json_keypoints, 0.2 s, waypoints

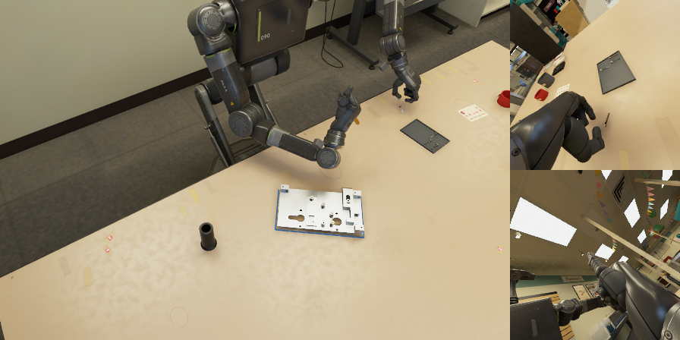R 374 42 256, -87 29 40, 49 64 60, 0, tips 67 94 79, 21 38 75, 5 33 71, -11 28 66, -28 40 74. L 370 410 31, 0 0 -100, -94 -34 0, 6, tips 18 -32 107, 18 -62 108, 6 -43 74, -10 -40 66, -21 -39 60. Base. Camera 1072 -720 1057, -54 35 -77, 54 84 0
{"right": {"points": [478.2, 7.8, 207.6, 369.0, 35.7, 250.0, 378.7, 48.5, 261.9], "thumb": [66.8, 94.2, 79.4], "index": [21.2, 37.7, 75.4], "middle": [4.7, 33.0, 71.3], "ring": [-10.6, 28.3, 65.9], "little": [-27.7, 39.7, 74.3]}, "left": {"points": [370.2, 410.1, 151.0, 357.7, 405.9, 31.1, 382.0, 414.6, 31.0], "thumb": [17.9, -31.9, 106.7], "index": [17.9, -62.1, 108.1], "middle": [6.2, -43.2, 74.1], "ring": [-10.0, -40.5, 66.1], "little": [-21.4, -39.3, 59.7]}, "base": [0.0, 0.0, 0.000]}

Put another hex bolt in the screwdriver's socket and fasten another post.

{"right": {"points": [479.0, 7.5, 208.8, 369.6, 35.8, 250.4, 379.3, 48.7, 262.3], "thumb": [64.3, 95.6, 80.0], "index": [21.5, 38.6, 71.3], "middle": [4.9, 34.5, 64.9], "ring": [-10.8, 30.8, 61.0], "little": [-28.3, 41.2, 72.5]}, "left": {"points": [372.1, 410.1, 152.0, 359.7, 407.8, 32.0, 384.6, 412.3, 32.0], "thumb": [18.0, -32.0, 106.7], "index": [18.0, -62.1, 108.0], "middle": [5.8, -43.5, 73.2], "ring": [-10.1, -40.5, 65.9], "little": [-20.9, -39.3, 59.4]}, "base": [-0.1, 0.0, 0.000]}
